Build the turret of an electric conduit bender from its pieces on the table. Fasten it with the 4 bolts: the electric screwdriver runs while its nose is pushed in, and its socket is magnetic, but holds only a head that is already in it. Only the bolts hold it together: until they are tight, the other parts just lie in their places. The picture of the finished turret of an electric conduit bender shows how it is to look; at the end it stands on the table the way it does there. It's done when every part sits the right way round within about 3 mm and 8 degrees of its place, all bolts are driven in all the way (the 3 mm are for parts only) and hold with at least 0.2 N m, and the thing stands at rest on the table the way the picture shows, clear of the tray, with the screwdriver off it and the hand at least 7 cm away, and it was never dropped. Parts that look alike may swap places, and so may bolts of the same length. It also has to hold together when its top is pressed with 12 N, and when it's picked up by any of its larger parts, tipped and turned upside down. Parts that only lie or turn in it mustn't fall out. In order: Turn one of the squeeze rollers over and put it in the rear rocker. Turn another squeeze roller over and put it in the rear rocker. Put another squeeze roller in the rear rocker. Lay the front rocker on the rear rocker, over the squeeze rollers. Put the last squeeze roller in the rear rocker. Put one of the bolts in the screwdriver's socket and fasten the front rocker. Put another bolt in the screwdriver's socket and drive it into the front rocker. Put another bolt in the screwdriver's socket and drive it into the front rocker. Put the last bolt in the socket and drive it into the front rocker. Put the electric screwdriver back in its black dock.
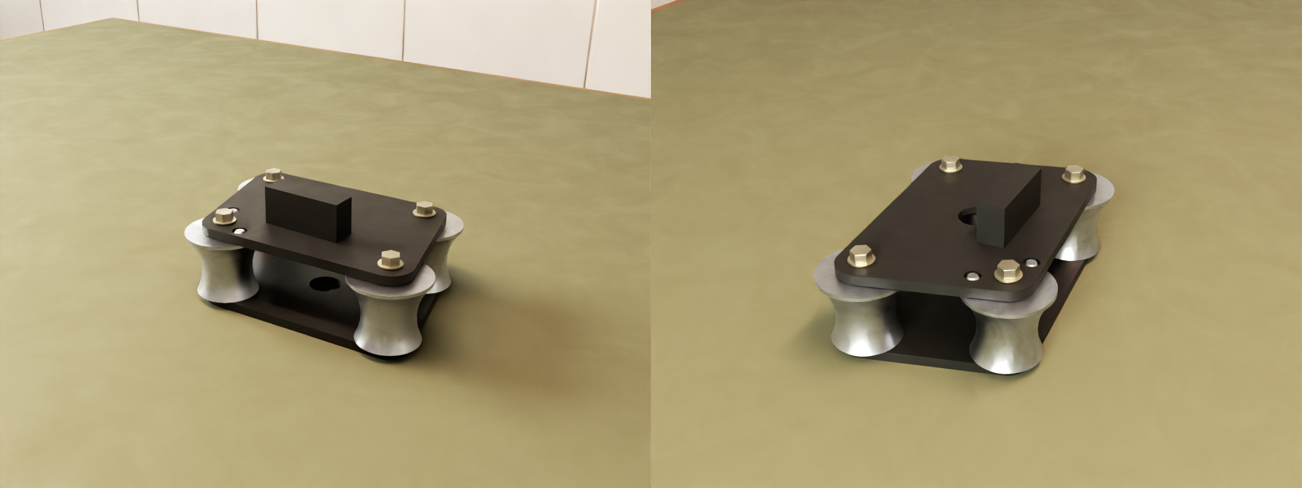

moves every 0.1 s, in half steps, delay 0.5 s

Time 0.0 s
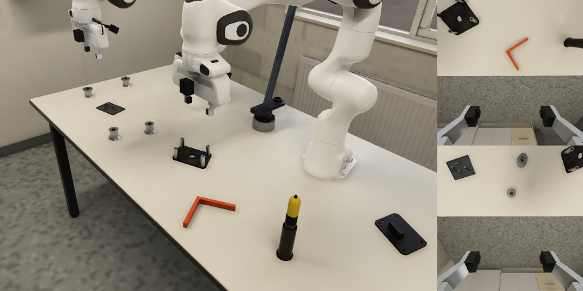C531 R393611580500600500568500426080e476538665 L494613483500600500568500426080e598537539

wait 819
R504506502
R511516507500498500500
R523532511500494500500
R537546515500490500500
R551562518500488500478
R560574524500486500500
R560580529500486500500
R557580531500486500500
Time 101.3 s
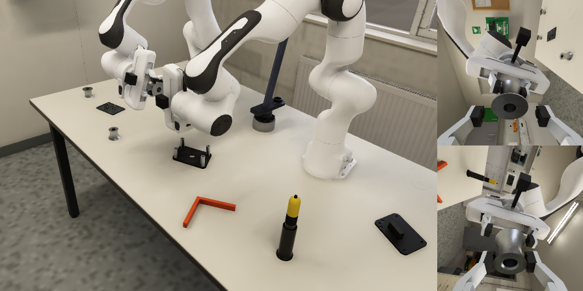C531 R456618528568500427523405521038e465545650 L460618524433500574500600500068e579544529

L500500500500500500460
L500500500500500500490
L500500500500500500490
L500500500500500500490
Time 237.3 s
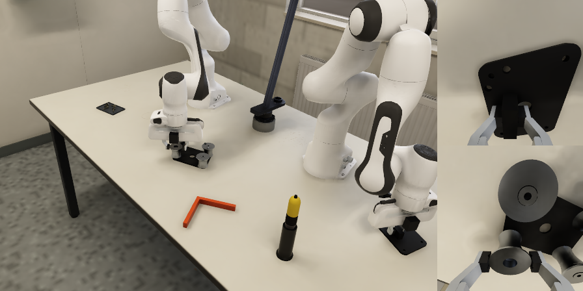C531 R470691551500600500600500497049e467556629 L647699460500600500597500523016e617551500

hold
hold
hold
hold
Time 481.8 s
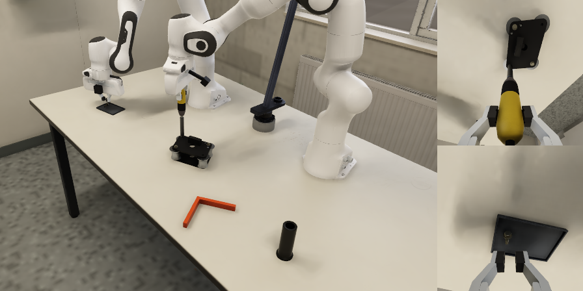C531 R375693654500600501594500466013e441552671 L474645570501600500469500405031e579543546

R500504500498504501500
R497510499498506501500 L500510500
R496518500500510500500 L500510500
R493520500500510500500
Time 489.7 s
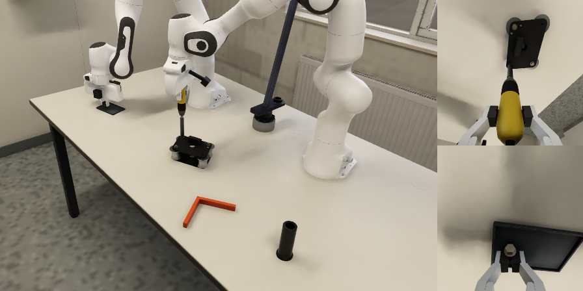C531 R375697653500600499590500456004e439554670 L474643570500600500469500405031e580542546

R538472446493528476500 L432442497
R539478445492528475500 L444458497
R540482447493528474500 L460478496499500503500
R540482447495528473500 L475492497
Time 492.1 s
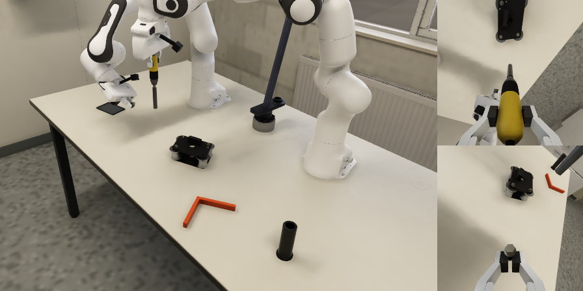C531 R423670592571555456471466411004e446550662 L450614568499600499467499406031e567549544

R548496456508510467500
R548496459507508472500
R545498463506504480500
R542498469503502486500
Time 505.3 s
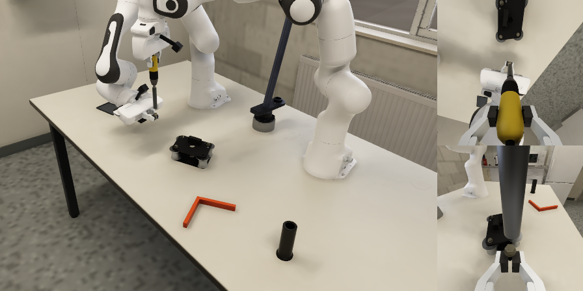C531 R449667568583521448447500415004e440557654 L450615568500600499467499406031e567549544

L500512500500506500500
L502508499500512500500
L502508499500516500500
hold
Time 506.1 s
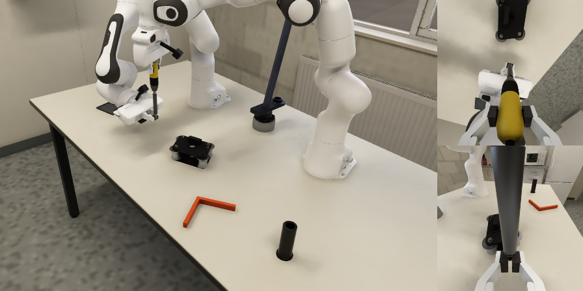C531 R449668568583522448447500415004e440557654 L450621569499600500465499406031e566549544

hold
hold
hold
hold
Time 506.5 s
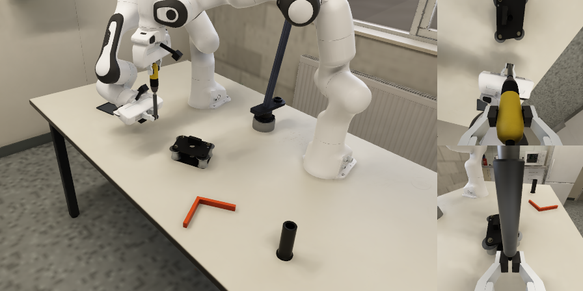C531 R449668568583521448447500415004e440557654 L450621569499600500465499406031e566549543

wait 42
R500498500500500500517
hold
hold
hold
hold
hold
R497502502 L503496498
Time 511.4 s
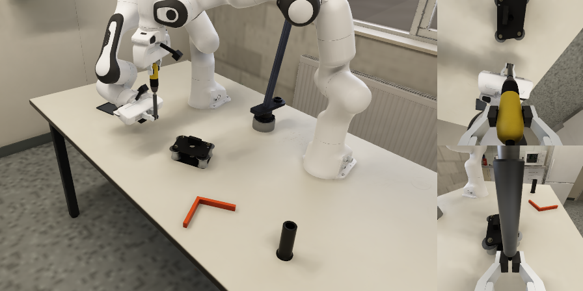C531 R449668568583522448447500415004e440557654 L450621569499600500466499406031e566549543

R488500507 L512494493
R477496516 L525494483
R461490529 L545494470
R446482538 L564496459
R428474544 L576498451
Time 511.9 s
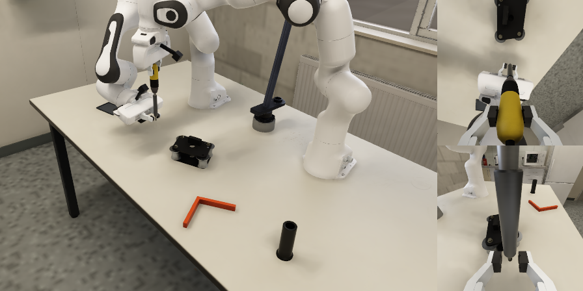C531 R449667568583522448447500415021e440557654 L450622569499600499466499406031e566549543

R419470547 L582502447
R415468552500498500500 L586502445
R416466554 L587504447
R413466553 L587508447
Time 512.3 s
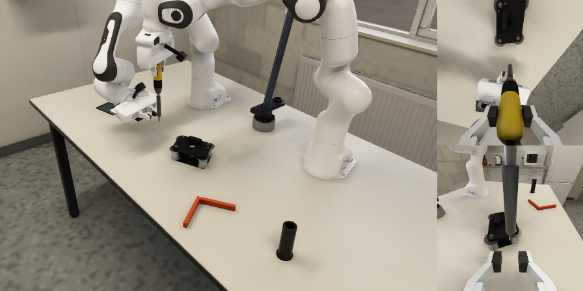C531 R444666573583521448447500415021e439556657 L457621564499600500466499406031e575544544

R416468551 L586518449501500497500
R423470547 L579534454
R438476540 L566548459
R455484530 L547558469
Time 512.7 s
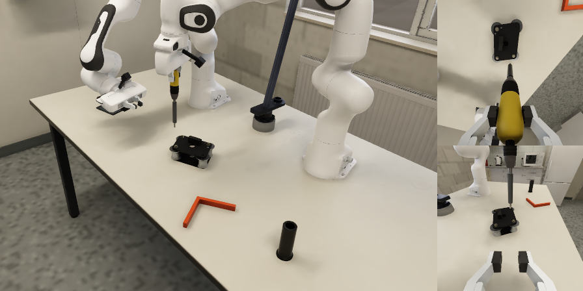C531 R427660583583522448447500415021e438555662 L474622553499600500466499406031e593538548

R472490519 L527554479499500498500
R488496507500500500500 L512540488
L502522496
hold
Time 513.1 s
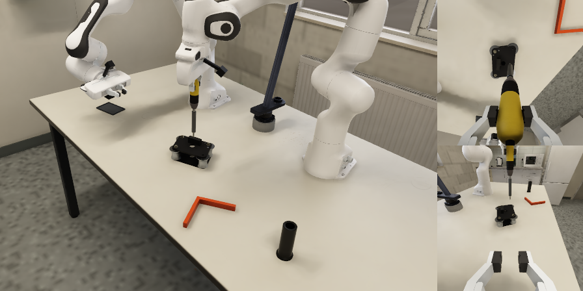C531 R410653594583522449447500415021e436556667 L491628543499600500466500406031e606537551

hold
hold
hold
hold
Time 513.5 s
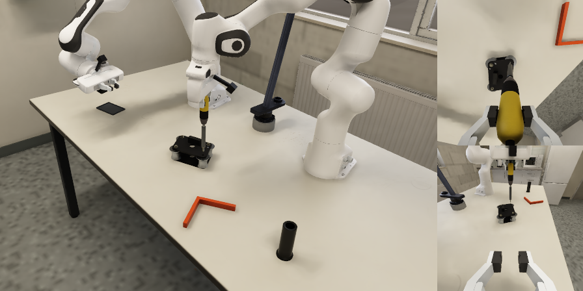C531 R405651597583522449447500415021e435557668 L497638539500600500466500406031e604537551

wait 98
L500500500
L500502500
L500504500
L500504500
L500504500
hold
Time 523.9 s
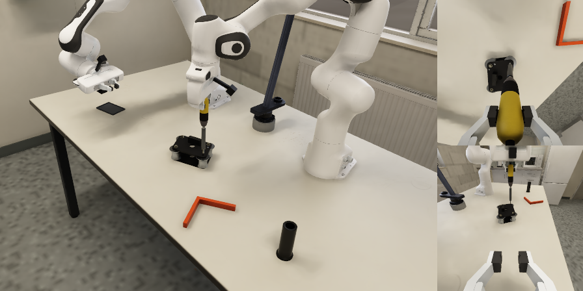C531 R405651597583522449447500415021e435557668 L496638539500600500466500406031e604537551

L500500500
hold
hold
hold
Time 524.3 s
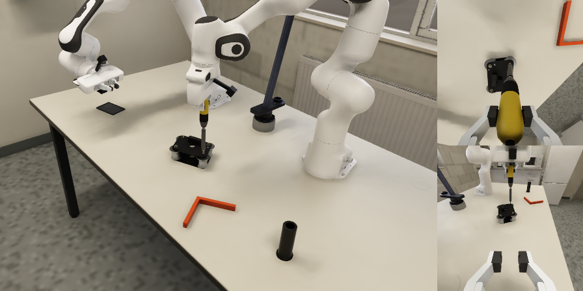C531 R405651597583522449447500415021e435557668 L496640539500600500466500406031e603537550

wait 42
L500502500
L500508500
L500512500
L500514500
L500514500
L500514500
L500512500
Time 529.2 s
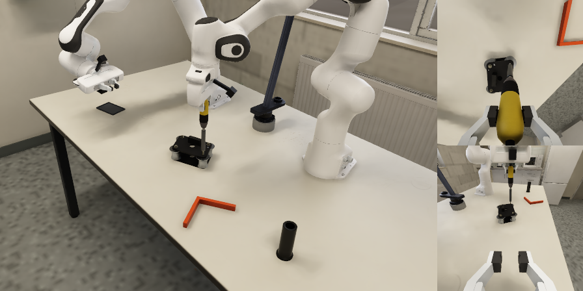C531 R405651597583522449447500415021e435557668 L496641539500600500466500406031e603537550

L500512500
L500514500
hold
hold
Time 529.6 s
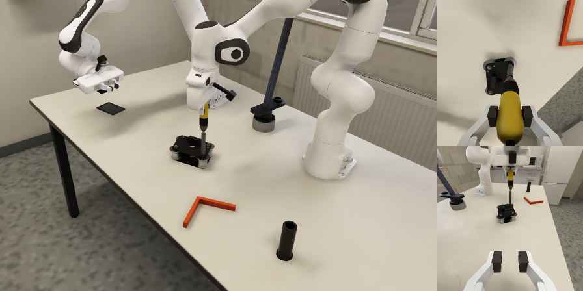C531 R405651597583522449447500415021e435557668 L496644539500600500466500406031e601537549

hold
L502510499
hold
hold
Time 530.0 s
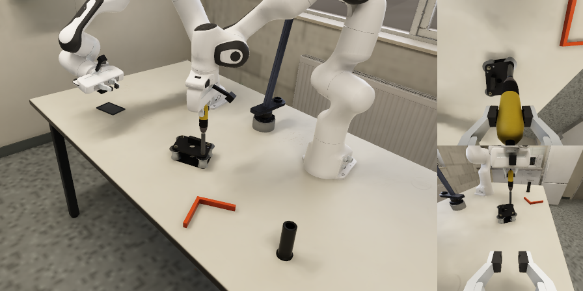C531 R405651597583522449447500415021e435557668 L496645539501600500466500406031e600537549

L500510500
hold
L503510501
hold
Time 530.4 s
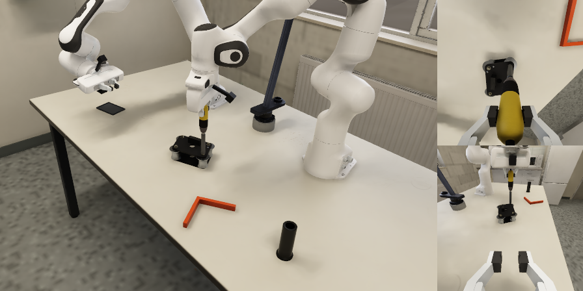C531 R405651597583522449447500415021e435557668 L496645539500600500466500406031e600537549

hold
hold
L500510500
hold
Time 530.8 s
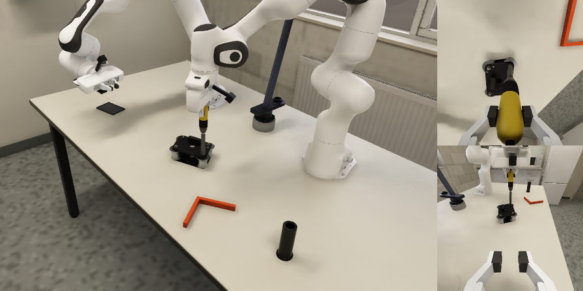C531 R405651597583522449447500415021e435557668 L496645539501600500466500406031e600537549

hold
hold
L502510499
hold
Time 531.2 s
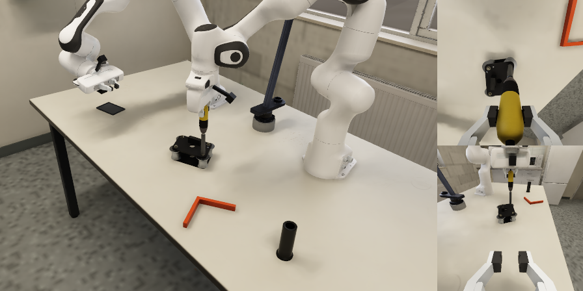C531 R405651597583522449447500415021e435557668 L496645539500600500466500406031e600537549

hold
hold
hold
L503510501
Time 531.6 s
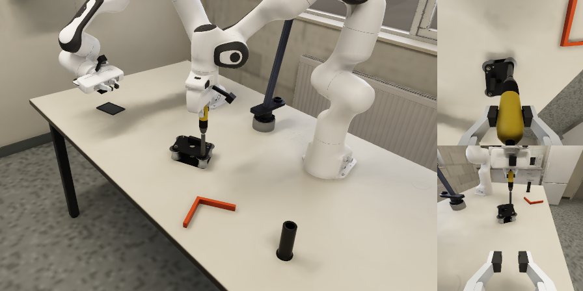C531 R405651597583522449447500415021e435557668 L496646539501600500465500406031e600537549

hold
hold
L500510500
hold
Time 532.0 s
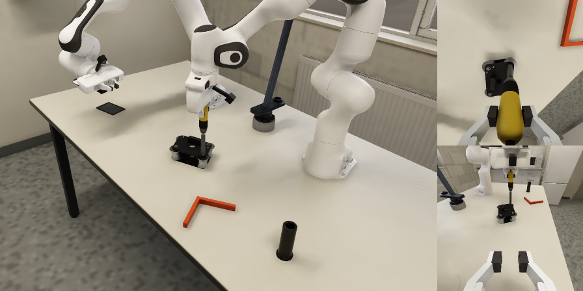C531 R405651597583522449447500415021e435557668 L496646539501600500466500406031e600537549

hold
hold
L502510499
hold
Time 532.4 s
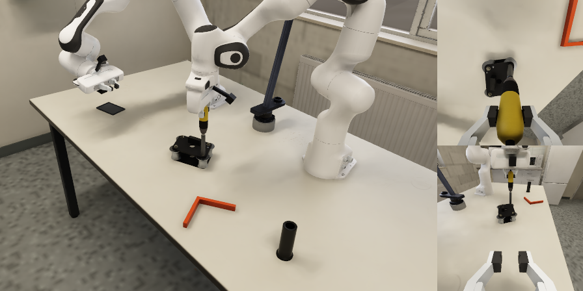C531 R405651597583522449447500415021e435557668 L496646539500600500466500406031e599537549

hold
hold
L501510502
hold
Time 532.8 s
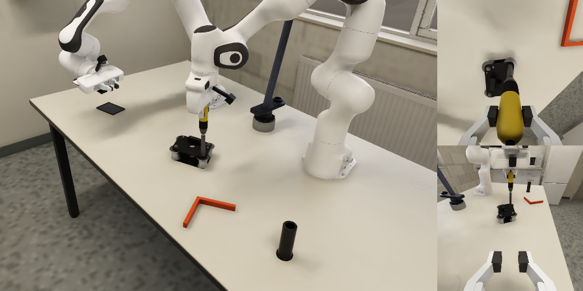C531 R405651597583522449447500415021e435557668 L496646539501600500465500406031e599537549

hold
hold
L502512499
hold
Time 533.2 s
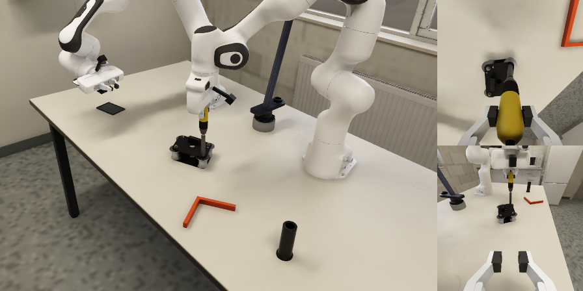C531 R405651597583522449447500415021e435557668 L496646539500600500466500406031e599537549

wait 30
L502506499
L502490499500498500500
L505472492500496500500
L512456481500490500500
L521442466499482498500
L531438451500474500500
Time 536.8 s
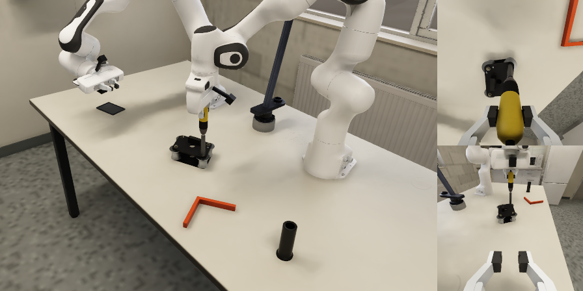C531 R405651597583522449447500415021e435557668 L496646539501600500465500406031e599537549

L542442434500470500500e556500510
R500498500 L548452421500466500500
L549462416499464498500
L550470413499464498500
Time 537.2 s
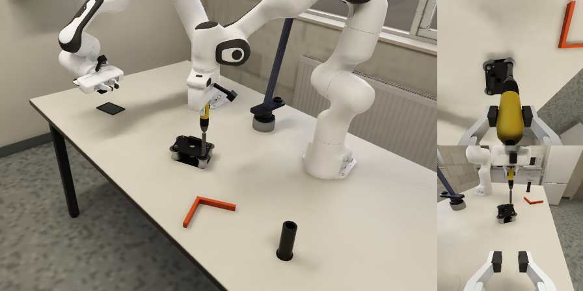C531 R405651597583522449447500415021e435557668 L498640537500600500470501405031e606537551

L550472413499464498500
L554476408499464498500
L556478407499464498500
L555482405500464500500
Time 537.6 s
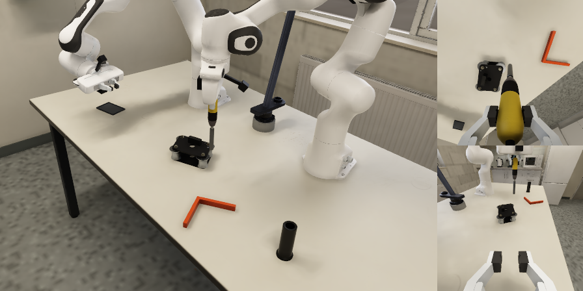C531 R405651597583522449447500415021e435557668 L507629523500600501493501400031e616537553

L555484405500466500500
L556486407498466501500
L558486411497464499500
L557488409499464498500
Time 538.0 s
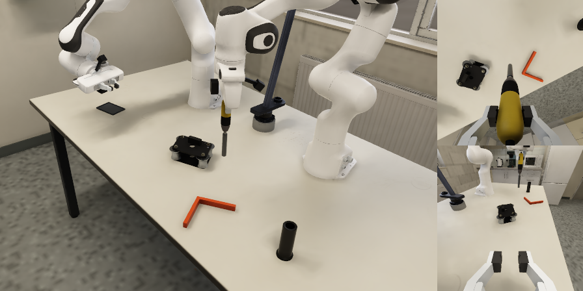C531 R405651597583522449447500415021e435557668 L518624504501600500519500402031e621538555

L558490408500464500500
L560490407500464500500
L560490407499464498500
L557494406499466498500
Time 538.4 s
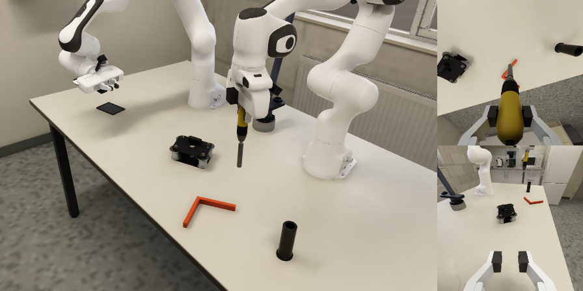C531 R405651597583522449447500415021e435557668 L529621485500600500543500410031e621538556

L556500407498466501500
L553508411498464501500
L549514419499466498500
L540522431499470498500
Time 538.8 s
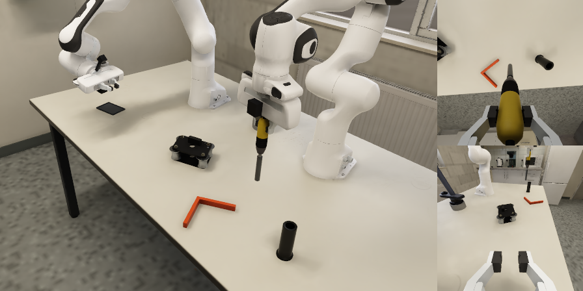C531 R405651597583522449447500415021e435557668 L542619466500600501565500424031e618537552

L529526447498478501500
L517526466498486501500
L507518481500492500500
L500508493
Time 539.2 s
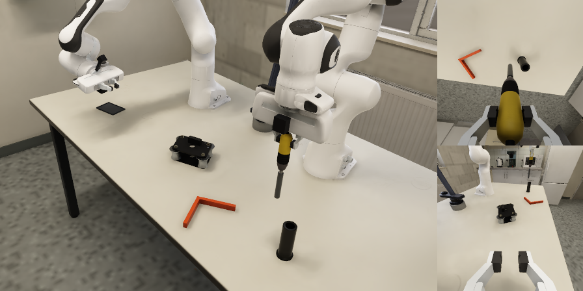C531 R405651597583522449447500415021e435557668 L554620447500600500583500444031e613536544

hold
hold
hold
hold
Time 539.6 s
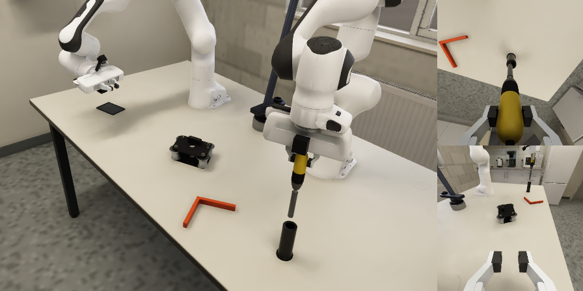C531 R405651597583522449447500415021e435557668 L559625437500600500590500456031e610537539

hold
hold
hold
hold
hold
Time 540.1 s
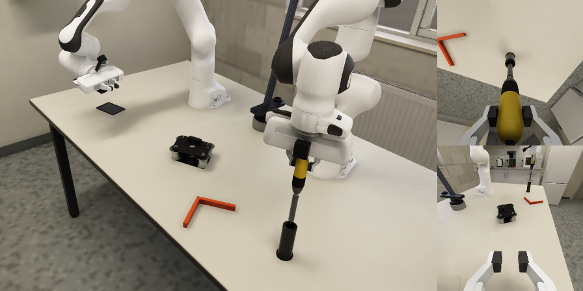C531 R405651597583522449447500415021e435557668 L559626436500600500590500457031e609537538

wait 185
L500502500
L503508501
L503518501
L502526499
L500536500
L501544502
L500552500
L500560500
L500566500
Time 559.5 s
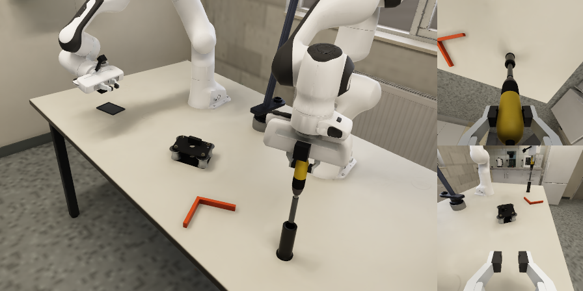C531 R405651597583522449447500415021e435557668 L559629436500600500590500457031e609537537

L500566500
L500560500
L500548500
L498534501
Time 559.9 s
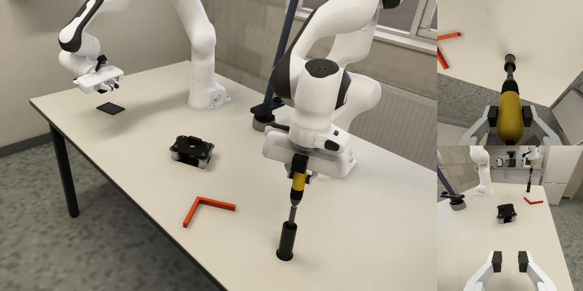C531 R405651597583522449447500415021e435557668 L559639436500600501590500457031e606537533

L499524503
L500512500
L502508499
hold
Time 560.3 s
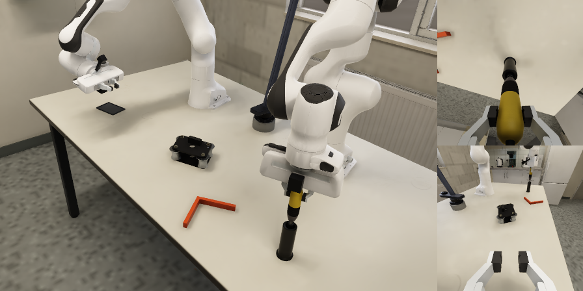C531 R405651597583522449447500415021e435557668 L559652436500600501590500457031e602539527

L500500500
hold
hold
hold
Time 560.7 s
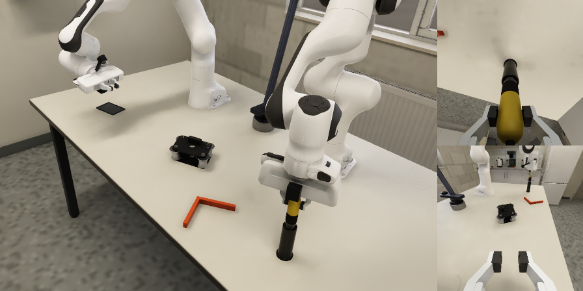C531 R405651597583522449447500415021e435557668 L559657436500600500590500457031e600540525

hold
L500500500500500500515
hold
hold
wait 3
